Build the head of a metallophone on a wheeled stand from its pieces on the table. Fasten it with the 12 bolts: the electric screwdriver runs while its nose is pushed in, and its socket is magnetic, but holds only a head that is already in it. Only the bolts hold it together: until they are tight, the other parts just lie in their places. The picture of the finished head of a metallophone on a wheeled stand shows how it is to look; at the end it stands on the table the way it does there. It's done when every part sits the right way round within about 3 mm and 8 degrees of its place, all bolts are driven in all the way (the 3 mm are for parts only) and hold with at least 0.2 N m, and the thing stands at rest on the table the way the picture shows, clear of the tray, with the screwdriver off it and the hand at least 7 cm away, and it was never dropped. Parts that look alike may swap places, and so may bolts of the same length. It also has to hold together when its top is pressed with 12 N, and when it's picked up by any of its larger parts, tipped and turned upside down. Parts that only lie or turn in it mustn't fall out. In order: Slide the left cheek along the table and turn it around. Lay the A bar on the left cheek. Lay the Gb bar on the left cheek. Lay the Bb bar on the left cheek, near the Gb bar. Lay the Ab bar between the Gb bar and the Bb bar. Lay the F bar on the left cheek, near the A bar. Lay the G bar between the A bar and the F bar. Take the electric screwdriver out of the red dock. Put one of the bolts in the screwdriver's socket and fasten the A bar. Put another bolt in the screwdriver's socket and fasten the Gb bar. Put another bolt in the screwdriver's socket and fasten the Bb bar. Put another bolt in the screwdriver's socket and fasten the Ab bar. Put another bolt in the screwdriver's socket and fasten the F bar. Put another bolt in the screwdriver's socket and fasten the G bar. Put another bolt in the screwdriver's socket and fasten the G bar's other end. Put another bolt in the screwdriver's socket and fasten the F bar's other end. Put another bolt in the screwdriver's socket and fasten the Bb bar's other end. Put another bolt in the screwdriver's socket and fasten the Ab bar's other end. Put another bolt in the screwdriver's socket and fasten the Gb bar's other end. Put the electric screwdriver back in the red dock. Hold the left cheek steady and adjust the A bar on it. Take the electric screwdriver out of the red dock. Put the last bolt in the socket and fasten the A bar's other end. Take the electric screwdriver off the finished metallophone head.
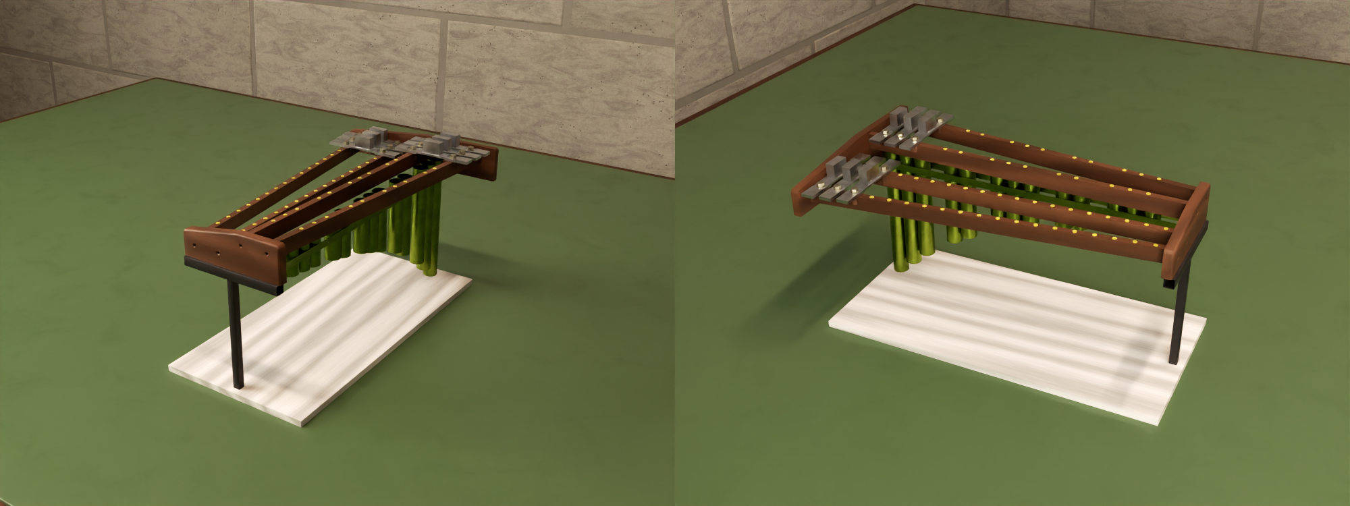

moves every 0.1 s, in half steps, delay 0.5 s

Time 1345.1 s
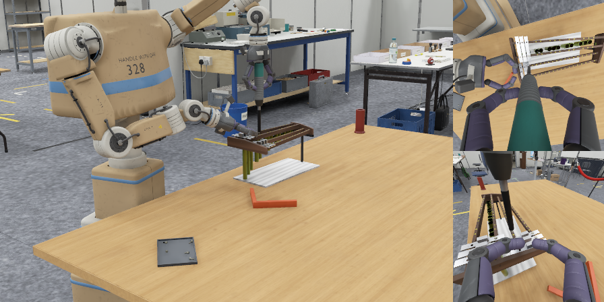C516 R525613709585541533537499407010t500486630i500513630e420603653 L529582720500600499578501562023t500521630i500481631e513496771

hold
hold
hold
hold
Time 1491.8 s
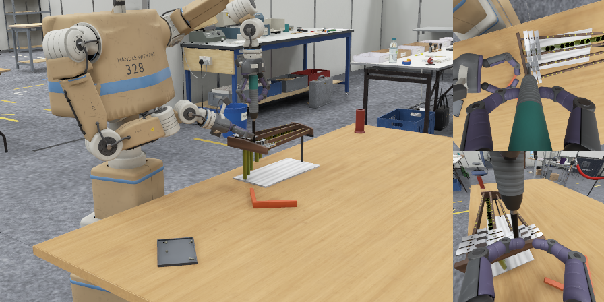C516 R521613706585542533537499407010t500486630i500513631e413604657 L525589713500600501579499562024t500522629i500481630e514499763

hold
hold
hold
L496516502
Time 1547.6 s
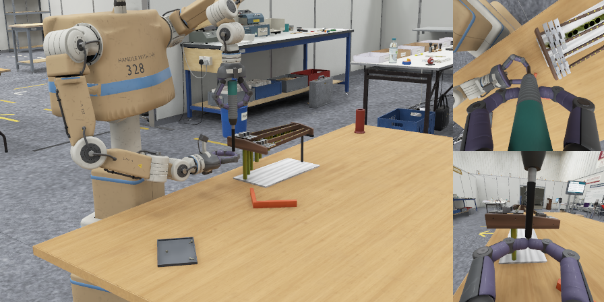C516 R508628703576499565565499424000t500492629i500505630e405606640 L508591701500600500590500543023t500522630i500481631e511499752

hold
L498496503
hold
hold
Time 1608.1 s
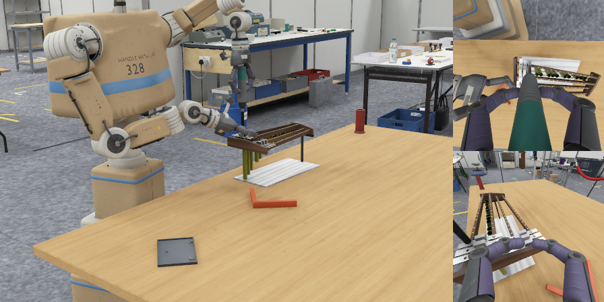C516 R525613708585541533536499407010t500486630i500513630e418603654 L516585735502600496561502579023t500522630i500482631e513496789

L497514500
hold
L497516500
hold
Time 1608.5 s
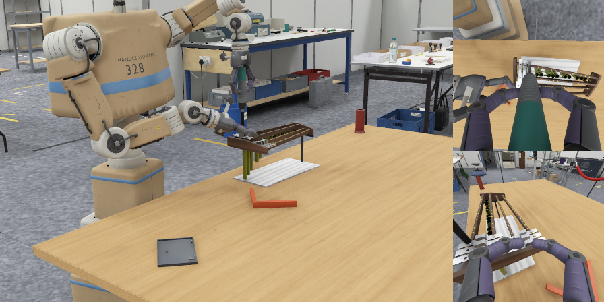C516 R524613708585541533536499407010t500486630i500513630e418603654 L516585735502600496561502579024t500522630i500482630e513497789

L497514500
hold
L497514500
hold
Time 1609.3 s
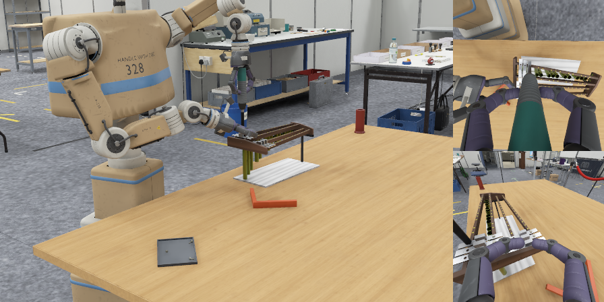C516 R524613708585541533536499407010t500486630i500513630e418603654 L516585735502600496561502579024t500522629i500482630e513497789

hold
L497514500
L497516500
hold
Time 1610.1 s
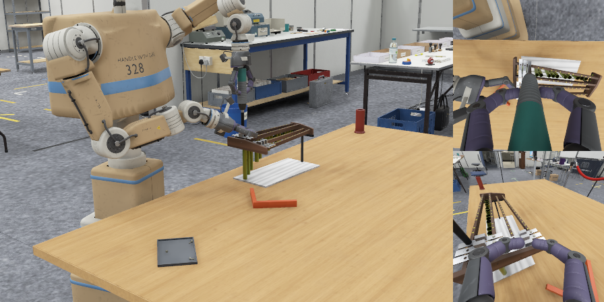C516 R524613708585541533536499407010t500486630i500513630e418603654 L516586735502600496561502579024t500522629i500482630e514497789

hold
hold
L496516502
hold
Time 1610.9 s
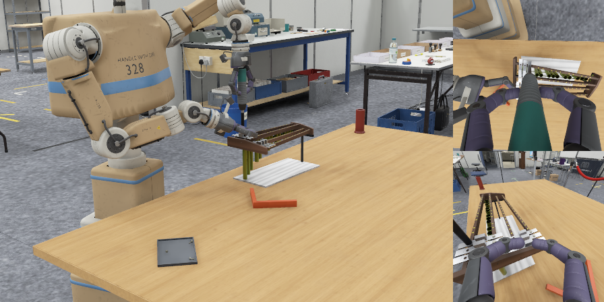C516 R524613708585541533536499407010t500486630i500513630e418603654 L516586735502600496560502580024t500522630i500482630e514497789

L497516500
hold
hold
hold
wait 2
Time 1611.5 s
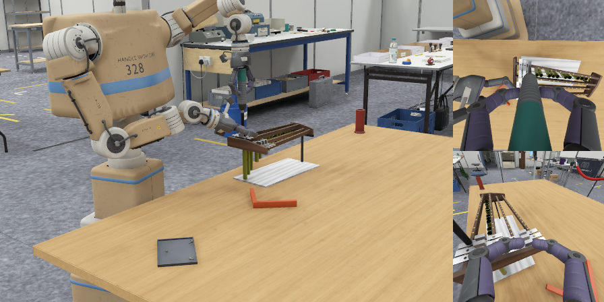C516 R524613708585541533536499407010t500486630i500513630e418603654 L516586735502600496561502579024t500522630i500482630e514497789

Le552616508
hold
L501516506
hold
hold
R497498500
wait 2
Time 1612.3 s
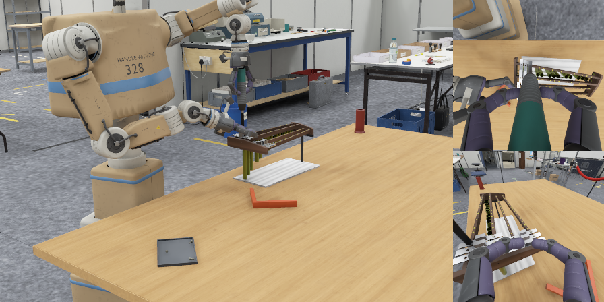C516 R525613708585541533536499407010t500486630i500513630e418603654 L516586735502600496561502579024t500522630i500482630e520510789

hold
hold
Lt500489495i500517491
Lt500496498i500507497
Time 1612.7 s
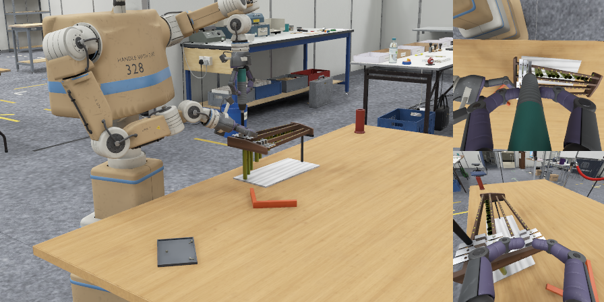C516 R524613708585541533536499407010t500486630i500513630e418603654 L516586735502600496561502579024t500522630i500482630e520510789

Lt500501500i500499500
Lt500503500i500497500
Lt500505501i500496500
Lt500506501i500493500
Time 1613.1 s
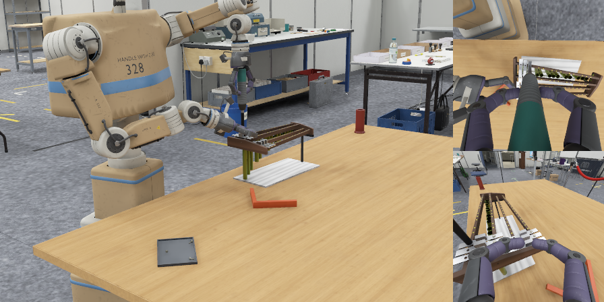C516 R524613708585541533536499407010t500486630i500513630e418603654 L516586735502600496561502579024t500522630i500482630e520510789

L496516502t500503500i500493500
Lt500499500i500496500
hold
hold
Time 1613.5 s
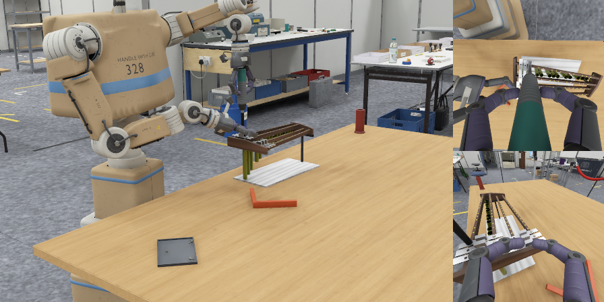C516 R524613708585541533536499407010t500486630i500513630e418603654 L516586735502600496561502579029t500526630i500479630e520510789

hold
hold
hold
L495516504
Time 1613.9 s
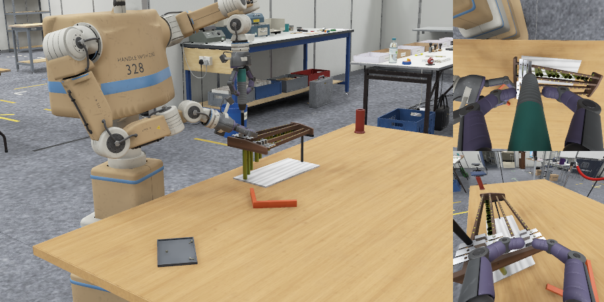C516 R524613708585541533536499407010t500486630i500513630e418603654 L516586735502600496561502579037t500528630i500474630e520510789

L492516507e499502504
hold
Lt500494500i500505500
hold
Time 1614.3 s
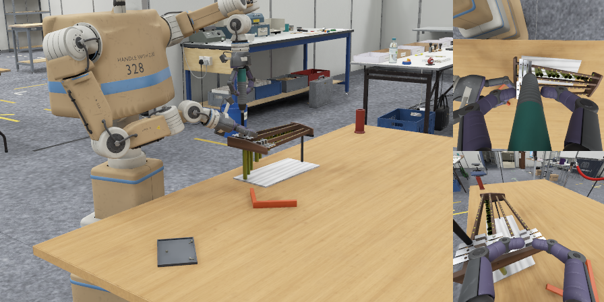C516 R524613708585541533536499407010t500486630i500513630e418603654 L516586735502600496561502579036t500527630i500474630e520510789

Li500505500
Lt500502499i500505500
Lt500502499i500505500
Li500505500
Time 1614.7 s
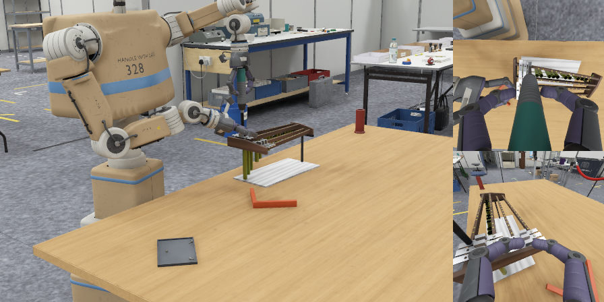C516 R524613708585541533536499407010t500486630i500513630e418603654 L515586735502600496561502579035t500526630i500474630e519509790

Lt500498499i500503498
Lt500492497i500510494
Lt500487494i500517489
Lt500487494i500519489
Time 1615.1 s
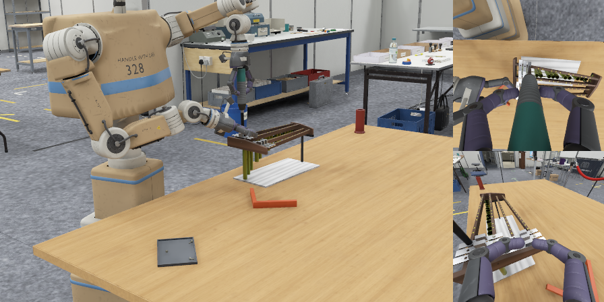C516 R524613708585541533536499407010t500486630i500513630e418603654 L516586735502600496561502579028t500524630i500480630e519509790

Lt500486494i500520489
hold
hold
Lt500486493
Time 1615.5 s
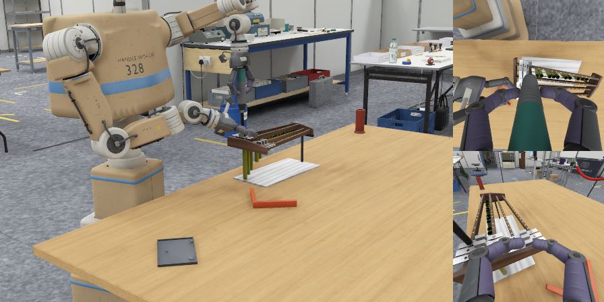C516 R524613708585541533536499407010t500486630i500513630e418603654 L516586735502600495561502579024t500523629i500482630e519509790

hold
hold
hold
hold
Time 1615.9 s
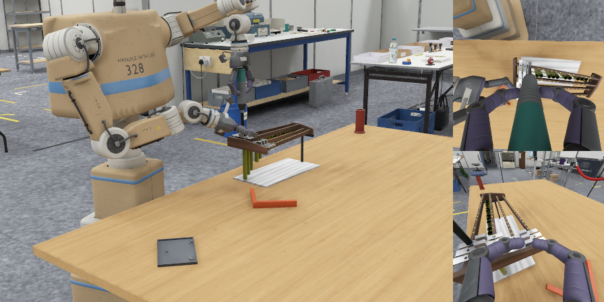C516 R524613708585541533536499407010t500486630i500513630e418603654 L516586735502600496561502579024t500522630i500482630e519509790

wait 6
L497514500
L498506499505500504500
L502496501506500505500e497486485
L507494508501500508500i500521488e493484509
L511496519491500511500e489494540
L516502528485500516500e488508561
L521504532482500519500e487514566
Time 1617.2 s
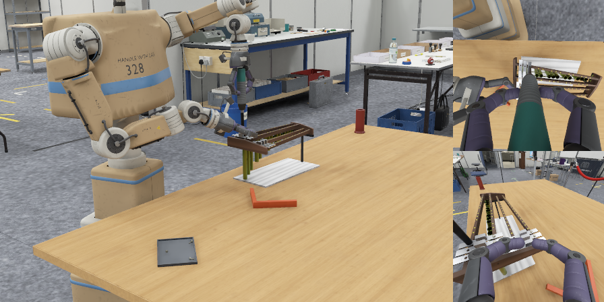C516 R524613708585541533536499407010t500486630i500513630e418603654 L516586735502600496561502579024t500522630i500482630e519509789

L524506531480500522500e486516560
L524508528481500521500
L519510525484500518500
L512508520488500516500
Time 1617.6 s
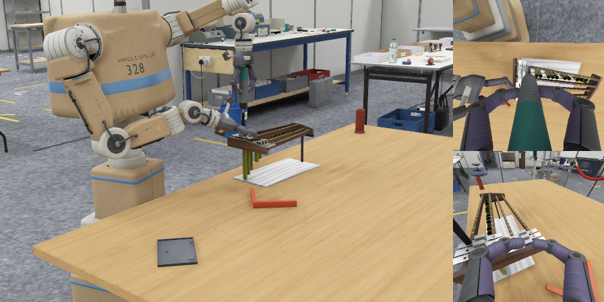C516 R524613708585541533536499407010t500486630i500513630e418603654 L518585737495600493560508579024t500521630i500481631e517507796

L506502512
L501494506500502503500
L500484503i500522487
L499474504
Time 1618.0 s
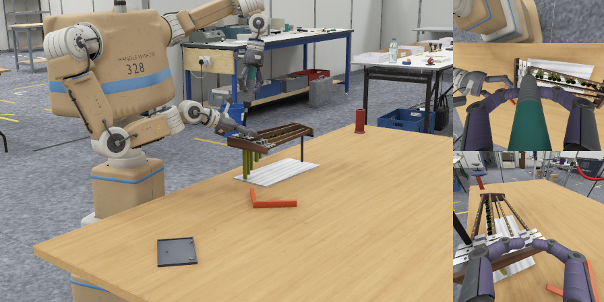C516 R525613708585541533536499407010t500486630i500513630e418603654 L523586742481596478558529576024t500521630i500481631e514512808

L502464504e492476497
L503462502e489470494
L502474501
hold
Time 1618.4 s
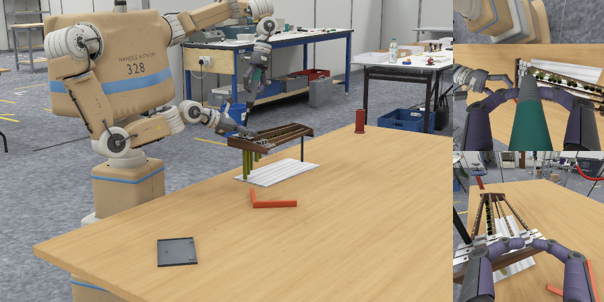C516 R525613708585541533536499407010t500486630i500513630e418603654 L525586745475593474556536575023t500521630i500481631e514513810

hold
L497496500
hold
hold
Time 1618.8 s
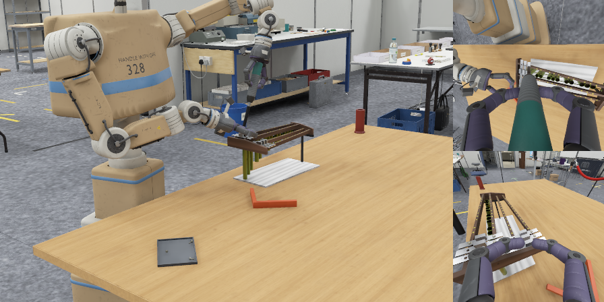C516 R524614708585541533536499407010t500486630i500513630e418604654 L526580746476594474556535575023t500522630i500481631e512508809

hold
hold
hold
hold
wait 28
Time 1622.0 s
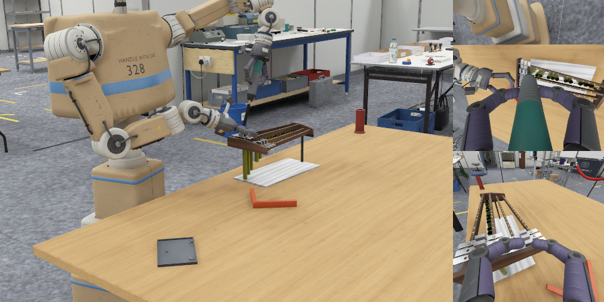C516 R525613708585541533536499407010t500486630i500513630e418604654 L526580746475594475556535575023t500522630i500481631e512508809

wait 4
R495496494498498499500 L498494493501500498500
R485490473491490495500e498498463 L501484473507506491500
R473484446479480491500 L502472448516514479500
R460488418471474488500 L504464427522520472500e502428393
R449494405467468487500 L504464422526524470500
R448496401467466487500e477478376 L503468434522520472500
R450496401466466489500 L502474448517516478500
R451498404465466493500 L501484473510508487500
R451498404464466495500
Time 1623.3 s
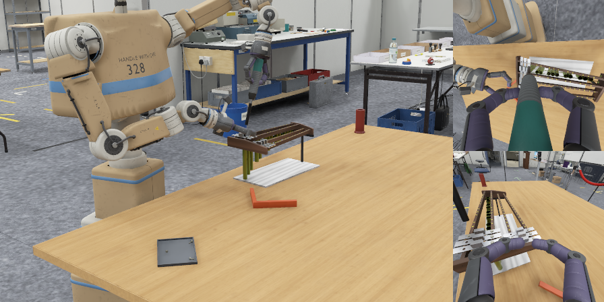C516 R521612701583541536545488411010t500486630i500513630e415604641 L527577739483597483564524573023t500522630i500481631e513499796

R452496402465468496500
R450494401466470499500 L498496503498500499500
R450494401469470501500
R448496401468472503500
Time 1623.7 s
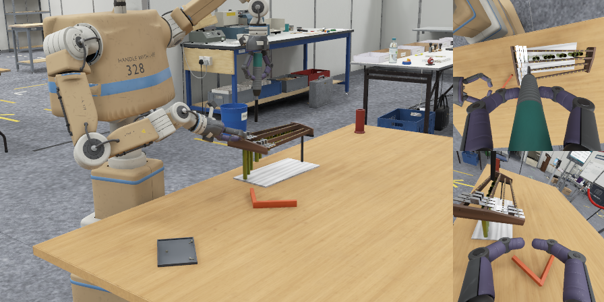C516 R510612678577545545562461432010t500486630i500513630e410598617 L529572726500600500576500565023t500522630i500481631e511491777

R448498404468474506500
R449498405468474508500
R451496404470476510500
R450496401470480510500
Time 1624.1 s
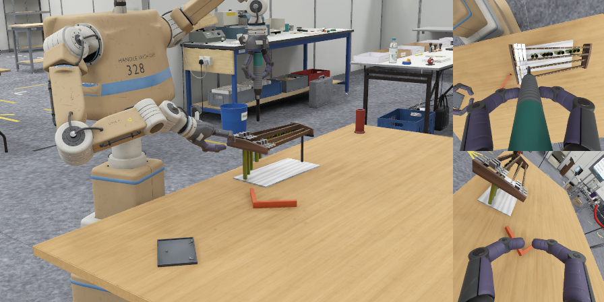C516 R501611660569554548572447455010t500486630i500513630e404584597 L529572726500600500576500565023t500522630i500481631e511491778

R449494400470482512500
R448494397471482515500
R450494398472484516500e496438476
R452494399474486518500e497432478
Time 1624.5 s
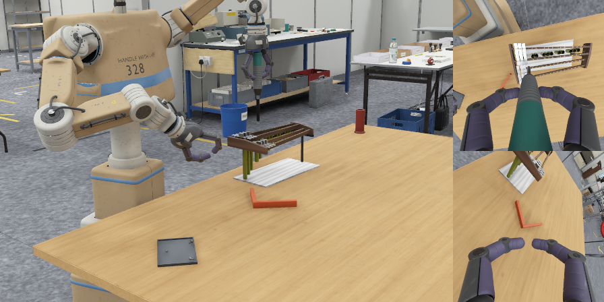C516 R490612639558567546580443482010t500486630i500513630e399570586 L529572726501600500576500565023t500522630i500481631e511491778

R451494404475490519500e499436482
R448496407474492520500e500444487
R448502407476494522500e505452491
R453516413477496523500e512464494
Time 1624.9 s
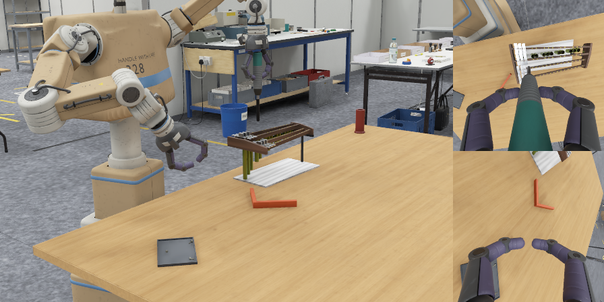C516 R479612617547580538585448504010t500486630i500513630e394558580 L529572726500600500576500565023t500522630i500481631e511491778

R468548440478498521500e530486498 Le498496493
R483580464480500522500
R494598488482504524500e564528509
R500604503482506524500
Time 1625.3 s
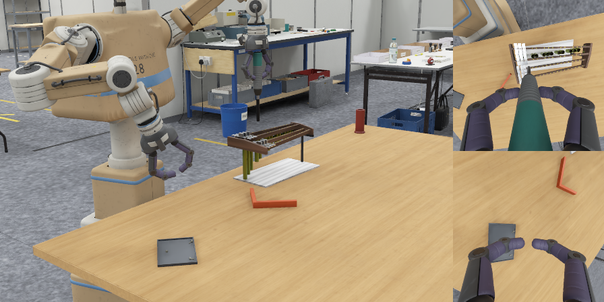C516 R469612596533591525591462519010t500486630i500513630e393545577 L529571726501600500576500565023t500522630i500481631e510491778

R504604505483508522500
R502600504487508520500
R500582503489506514500
R499562504493504509500
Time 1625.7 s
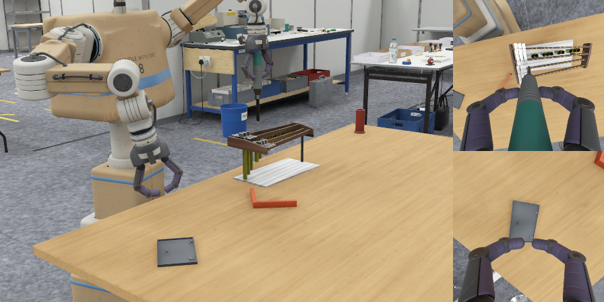C516 R463624584518598513595479523010t500486630i500513630e400546578 L529571726501600500576500565023t500522630i500481631e510490778

R499534507
hold
R499498504498502499500
hold
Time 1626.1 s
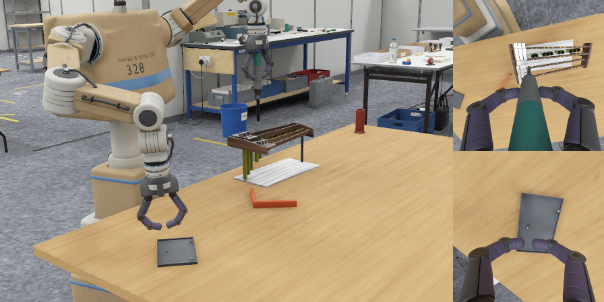C516 R463646583502600503598497520010t500486630i500513630e413555582 L529572726501600500576500565023t500522630i500481631e510490778

hold
hold
hold
hold
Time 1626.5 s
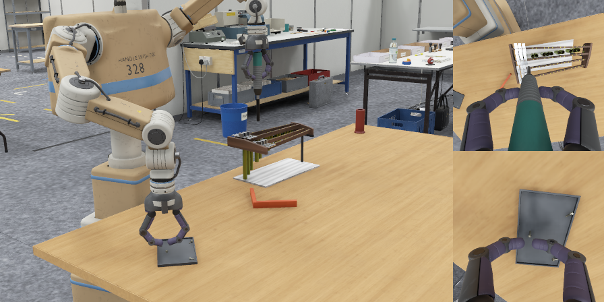C516 R463652584499600501598500518010t500486630i500513630e416558584 L529572726501600500576500565023t500522630i500481631e510490778

hold
hold
hold
hold
hold
hold
hold
hold
hold
hold
hold
hold
hold
hold
hold
hold
hold
hold
hold
hold
Lt500487493
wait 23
R499498502t500499500i500502500
R500504503500508500500
R501514506500522500500
R501518506500520500500
R499518504500510500500
R499512502
hold
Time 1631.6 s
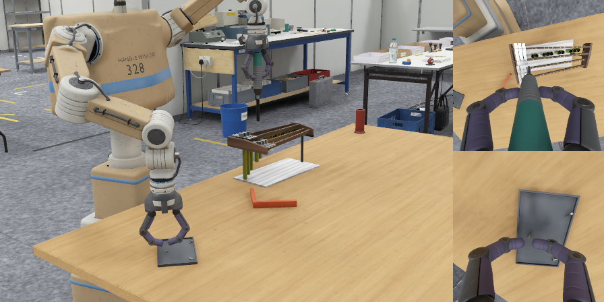C516 R463653584500600501599500516012t500485630i500514630e416558584 L529572726500600500576500565023t500522630i500481631e510490778

hold
Rt500503500i500498500
Rt500505500i500495500
Rt500505500
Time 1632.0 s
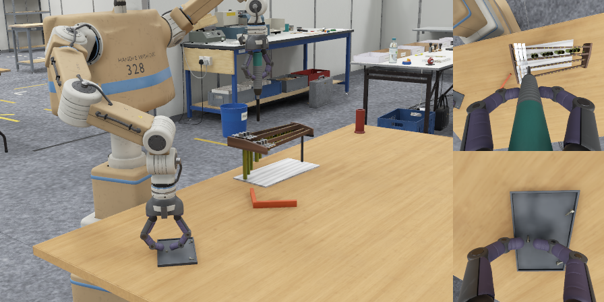C516 R463657584499600501600500506013t500485630i500515630e417561586 L529572726500600500576500565023t500522630i500481631e510490778

Rt500504500i500495500
Rt500503500i500495500
Rt500503500i500495500
Rt500499499i500498499
Rt500501498i500496497
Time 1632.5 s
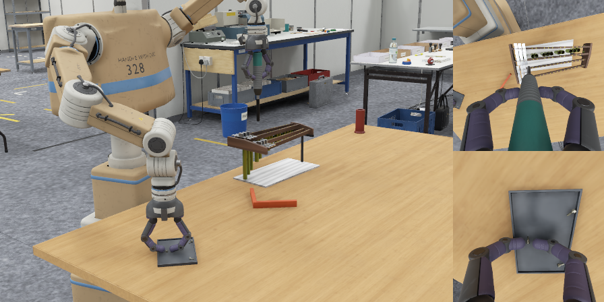C516 R463657584500600501600500506007t500489630i500512630e417561586 L529572726500600500576500565023t500522630i500481631e510490778

hold
Rt500504498i500495497
hold
hold
